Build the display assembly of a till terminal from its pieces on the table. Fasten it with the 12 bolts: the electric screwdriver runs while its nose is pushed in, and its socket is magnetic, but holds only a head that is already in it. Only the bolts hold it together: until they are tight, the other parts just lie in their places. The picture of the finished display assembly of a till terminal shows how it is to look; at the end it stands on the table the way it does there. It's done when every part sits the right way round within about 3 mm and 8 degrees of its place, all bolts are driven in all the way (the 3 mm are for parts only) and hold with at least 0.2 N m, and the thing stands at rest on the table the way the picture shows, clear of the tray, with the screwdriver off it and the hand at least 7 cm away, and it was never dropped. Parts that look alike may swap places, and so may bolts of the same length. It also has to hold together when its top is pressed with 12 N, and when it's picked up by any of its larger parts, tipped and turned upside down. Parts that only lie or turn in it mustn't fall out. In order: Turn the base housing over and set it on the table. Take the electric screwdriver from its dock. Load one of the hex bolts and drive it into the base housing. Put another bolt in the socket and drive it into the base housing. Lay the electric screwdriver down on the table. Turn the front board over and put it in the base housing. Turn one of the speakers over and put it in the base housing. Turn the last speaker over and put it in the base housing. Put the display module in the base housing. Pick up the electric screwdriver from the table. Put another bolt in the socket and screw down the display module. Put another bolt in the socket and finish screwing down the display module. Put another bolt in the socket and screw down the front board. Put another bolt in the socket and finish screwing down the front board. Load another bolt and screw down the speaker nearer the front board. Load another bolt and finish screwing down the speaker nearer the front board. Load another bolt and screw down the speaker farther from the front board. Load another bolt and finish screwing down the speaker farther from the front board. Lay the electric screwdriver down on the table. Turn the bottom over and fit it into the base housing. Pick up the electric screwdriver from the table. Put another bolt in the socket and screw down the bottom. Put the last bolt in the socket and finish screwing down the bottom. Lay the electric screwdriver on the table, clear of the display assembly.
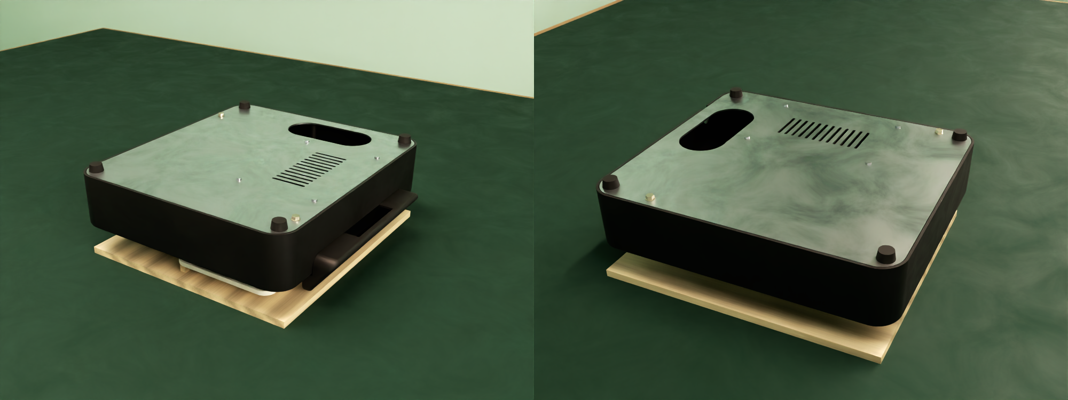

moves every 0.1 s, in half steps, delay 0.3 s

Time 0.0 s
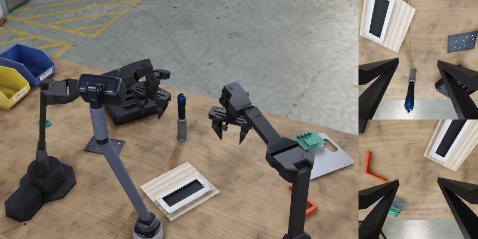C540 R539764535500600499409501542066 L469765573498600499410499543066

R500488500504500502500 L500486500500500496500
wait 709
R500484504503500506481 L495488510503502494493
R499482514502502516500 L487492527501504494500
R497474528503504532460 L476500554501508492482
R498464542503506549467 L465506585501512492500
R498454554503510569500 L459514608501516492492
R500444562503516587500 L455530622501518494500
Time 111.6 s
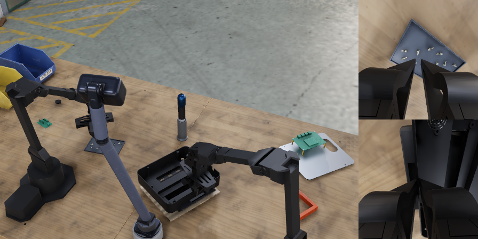C540 R510808514498600497440501580002 L409818600501600495595500532009

hold
hold
hold
hold
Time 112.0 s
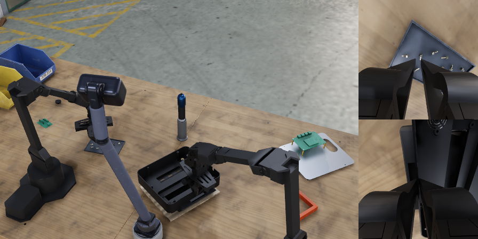C540 R510808514498600497440501580002 L408822600500600497596501529009

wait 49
R495492506
R495502506506502503500
R493510507506504503500
R493514507506504503500
R493512505
R495508506
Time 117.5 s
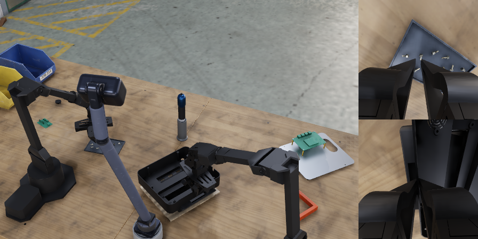C540 R510809514498600497440501580002 L408822600500600497596501529009

R496504504504500502500
R496502504
hold
R496498502
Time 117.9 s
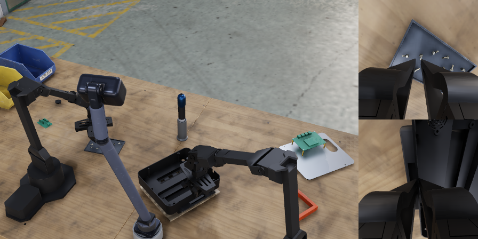C540 R509812514497600499442499581002 L408822600500600497596501529009

R496498502502500502500
hold
R498498502
hold
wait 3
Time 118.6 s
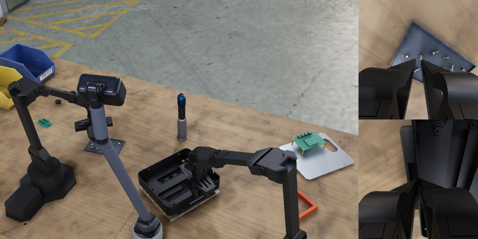C540 R509813514497600499442499581002 L408822600500600497596501529009

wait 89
R498498502500500500514
hold
hold
R498494502502500502500
R494476503
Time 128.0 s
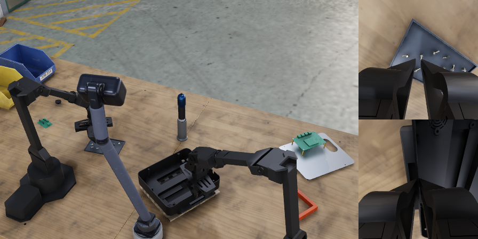C540 R509813514497600499442499581006 L408822600500600497596501529009

R489448505505500507500
R489420507505500509500
R489400513507502513500
R489406531504508521527
R490428563499516532500
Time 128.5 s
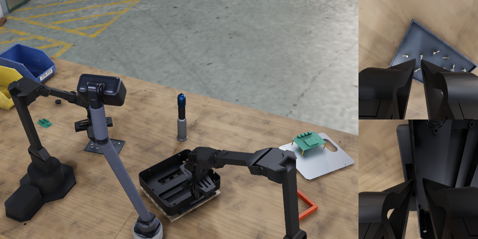C540 R509813514498600499442500581015 L408822600500600497596501529009

R492444596495528548540
R496446622494538560500
R496450636495544568500
R495446644497548570500
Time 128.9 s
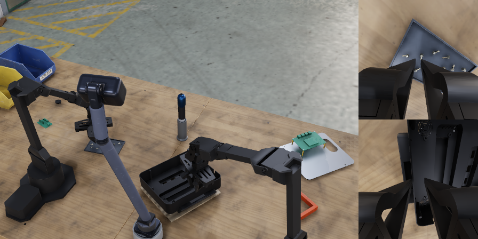C540 R508803517491600498444496583026 L408822600500600497596501529009

R495442646499552570500
R497440650499554570500
R499440651501558568500
R501442651503560565500
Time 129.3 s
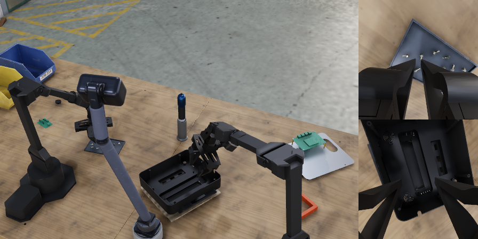C540 R508797536458591499466485593056 L408822600500600497596501529009

R501442651504564563500
R501442651506566561500
R503442651504568559500
R507442649504570555500
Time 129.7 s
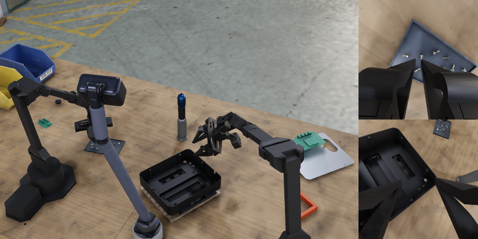C540 R509790559431570516503481598056 L408822600500600497596501529009

R508444640503568551500
R505448625501560544500
R495458604502548536500
R477470584504532524500
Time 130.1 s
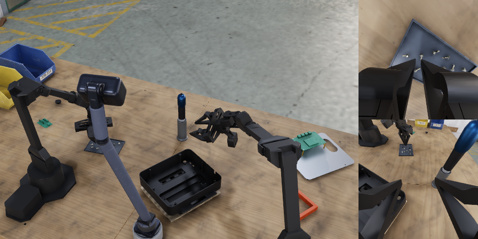C540 R509784582423547544543488589056 L408822600500600497596501529009

R467480563504518517500
R465484545
R475482530504504504500
hold
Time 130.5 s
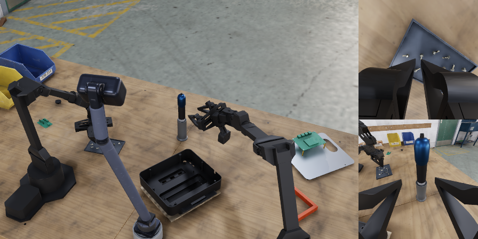C540 R510781600432533565569499572056 L408822600500600497596501529009

hold
hold
hold
hold
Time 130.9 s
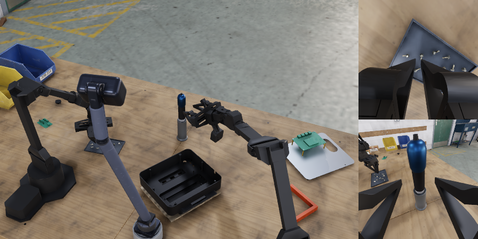C540 R506782606433531568572502570056 L408822600500600497596501529009

hold
hold
hold
hold
hold
hold
hold
R498476504
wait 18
R491478509
R484484518
R471488529
R460492534
R458492534
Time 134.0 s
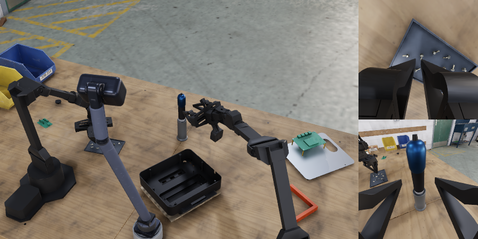C540 R506782606433531568572502570056 L408822600500600497596501529009

R461490530
R469486525
R478482522
R486480517
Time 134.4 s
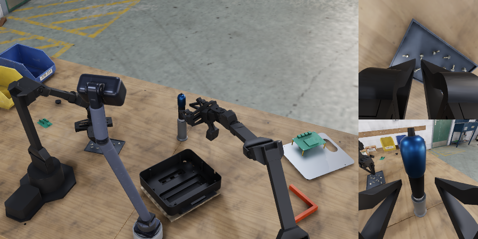C540 R502784611434531568572503569056 L408822600500600497596501529009

hold
hold
hold
hold
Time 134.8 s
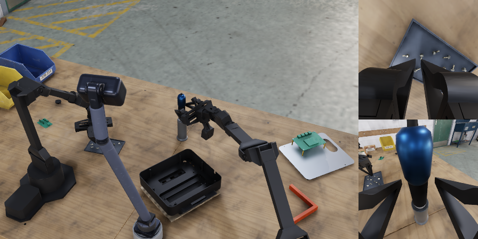C540 R498786614433531568572502570056 L408822600500600497596501529009

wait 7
R496472502504500502460
R496472502504500502460
R496472502506500503460
R496472502506500503460
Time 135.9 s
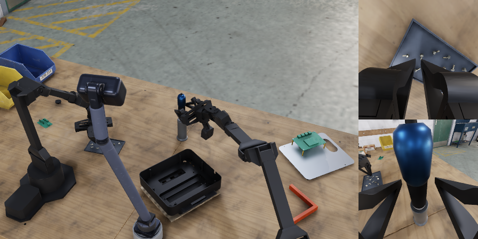C540 R498787614433532568572502570056 L408822600500600497596501529009

R496472502506500503465
hold
hold
hold
